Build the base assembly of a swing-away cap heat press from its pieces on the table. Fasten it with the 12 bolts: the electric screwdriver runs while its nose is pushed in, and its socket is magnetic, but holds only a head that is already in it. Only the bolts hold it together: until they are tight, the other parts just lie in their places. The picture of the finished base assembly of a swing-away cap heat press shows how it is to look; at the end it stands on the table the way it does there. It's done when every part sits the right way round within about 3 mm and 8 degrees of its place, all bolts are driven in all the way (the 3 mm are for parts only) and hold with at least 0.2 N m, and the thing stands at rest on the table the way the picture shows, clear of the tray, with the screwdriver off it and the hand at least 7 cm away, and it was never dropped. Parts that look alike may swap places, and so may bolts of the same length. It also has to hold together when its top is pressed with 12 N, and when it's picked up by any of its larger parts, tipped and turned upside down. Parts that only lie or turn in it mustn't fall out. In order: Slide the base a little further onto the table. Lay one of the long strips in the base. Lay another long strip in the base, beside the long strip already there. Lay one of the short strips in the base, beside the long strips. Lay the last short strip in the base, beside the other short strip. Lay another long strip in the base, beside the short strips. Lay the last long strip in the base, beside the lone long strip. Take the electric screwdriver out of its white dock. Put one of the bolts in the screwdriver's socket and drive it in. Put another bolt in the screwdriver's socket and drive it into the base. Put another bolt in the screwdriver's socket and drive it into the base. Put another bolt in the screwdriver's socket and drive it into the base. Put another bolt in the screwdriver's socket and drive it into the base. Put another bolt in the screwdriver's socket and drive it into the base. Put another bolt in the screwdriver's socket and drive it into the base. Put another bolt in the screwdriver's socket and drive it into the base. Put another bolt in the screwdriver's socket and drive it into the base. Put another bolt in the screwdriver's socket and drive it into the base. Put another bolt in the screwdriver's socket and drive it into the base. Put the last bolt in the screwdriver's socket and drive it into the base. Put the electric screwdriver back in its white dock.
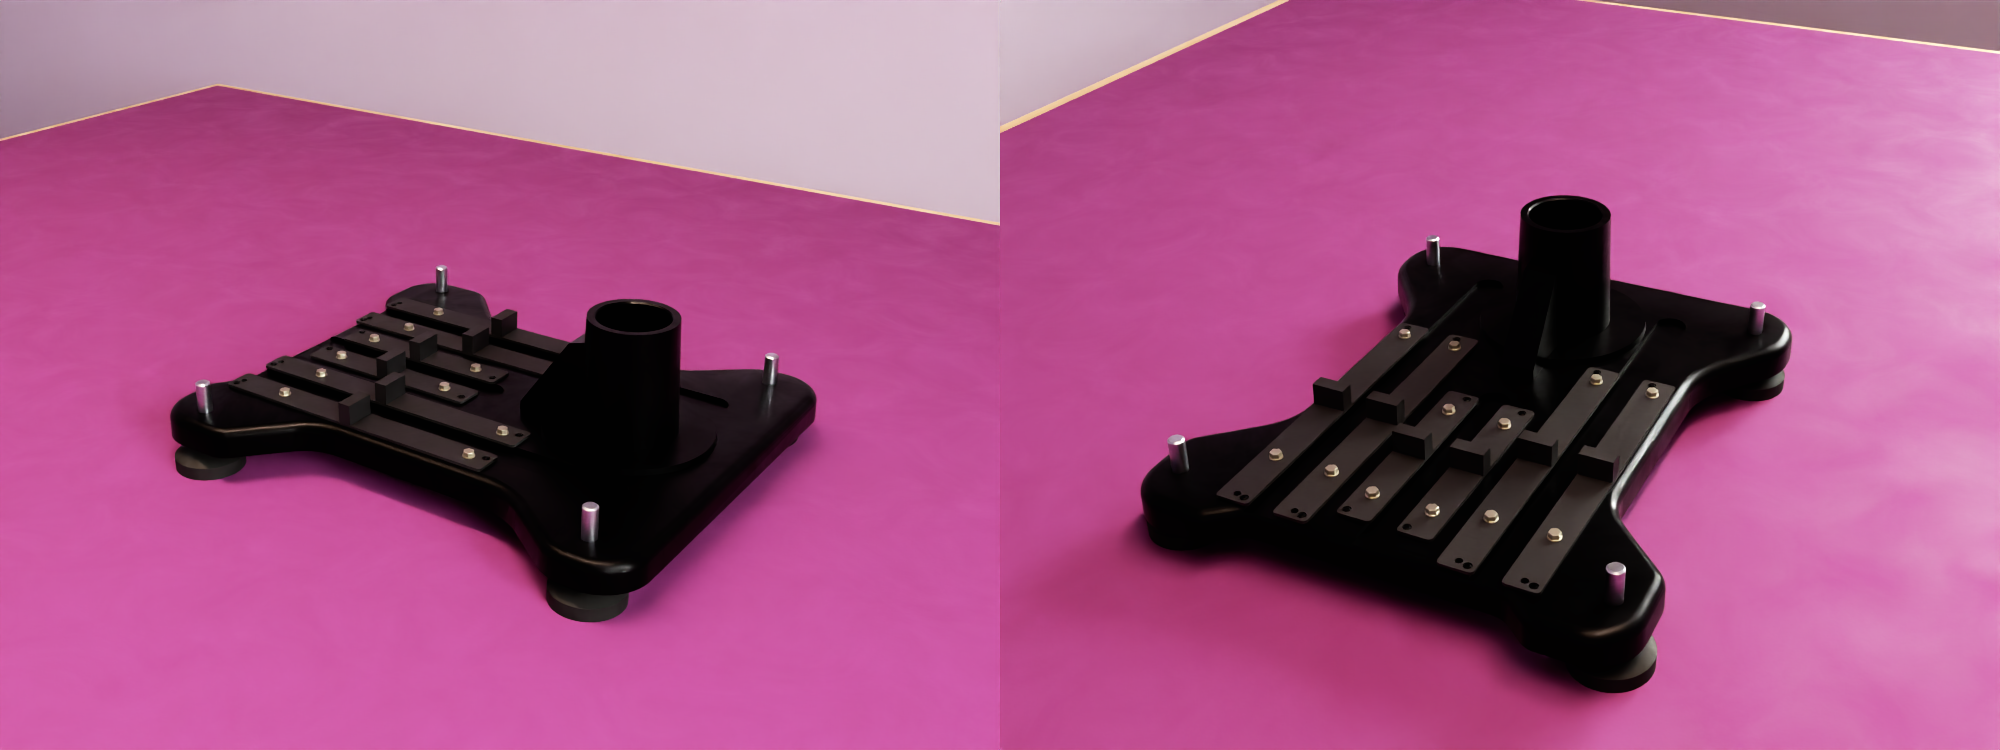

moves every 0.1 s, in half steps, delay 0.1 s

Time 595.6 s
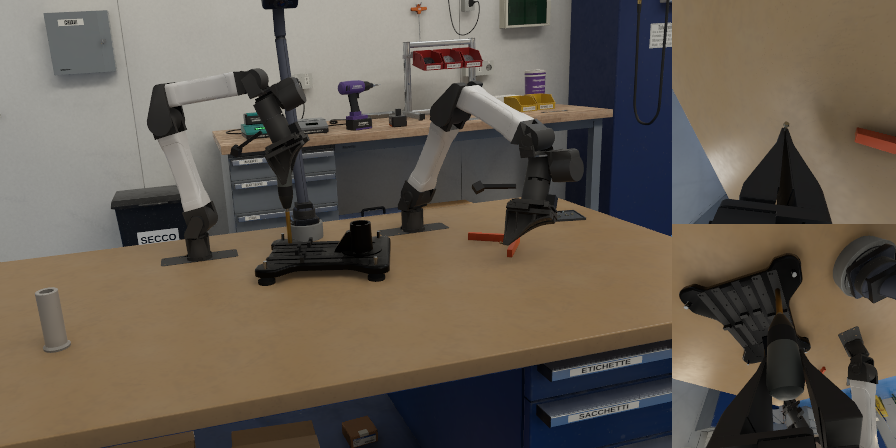C514 R463571635538592492524499597037 L584605587468585458538552576001

L375462430507482541500
L375460430510482541500
L372460435512484541500
L369462441515484541500
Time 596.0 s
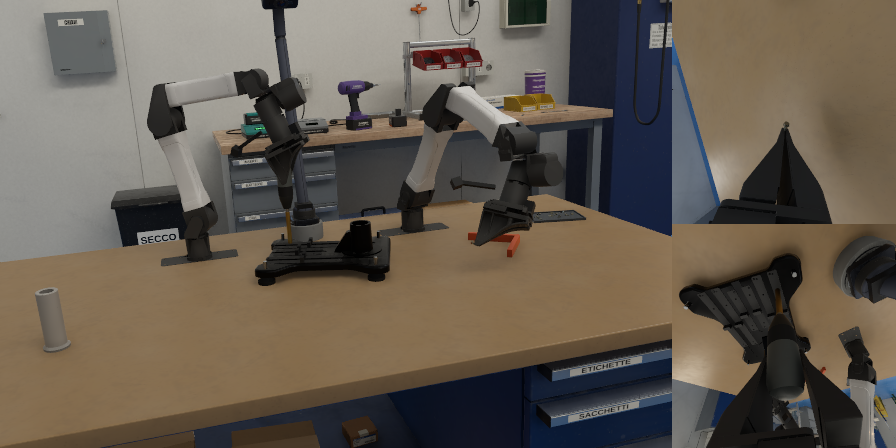C514 R463571635538592492524499597037 L565601578456580459526555580001

L366464455519486543500
L364466465521486541500
L363464475524486541500
L362462482527488541500
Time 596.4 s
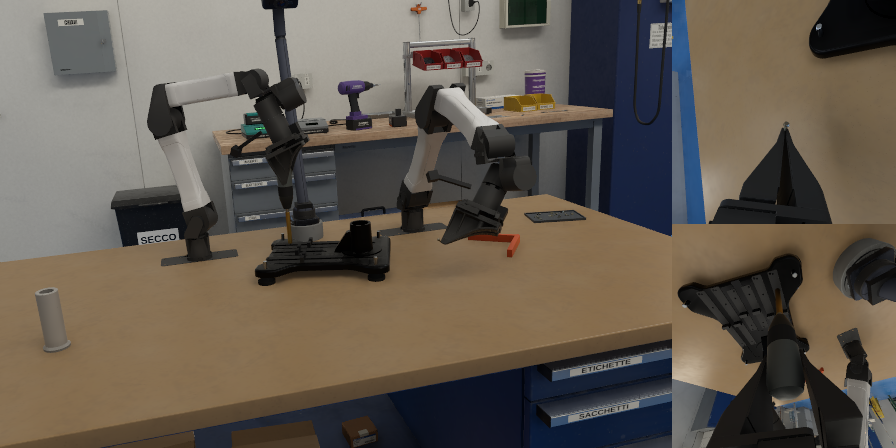C514 R463571635538592492522499598037 L545597573444575465514550585001

L360458489528490540500
L361454493528492537500
L371458500525494531500
L390466505522498526500
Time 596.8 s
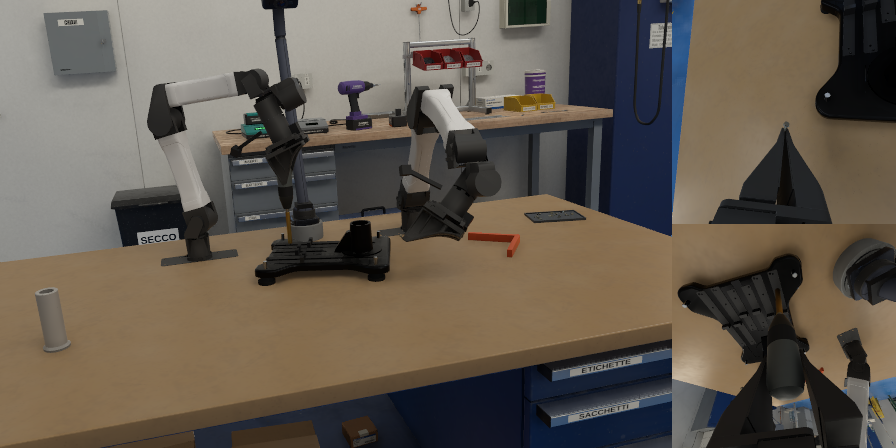C514 R463571635538592492522499598037 L522592573432569475505539592001

L417476506515500519500
L446486505508502511500
L470492504503502506500
L484494501
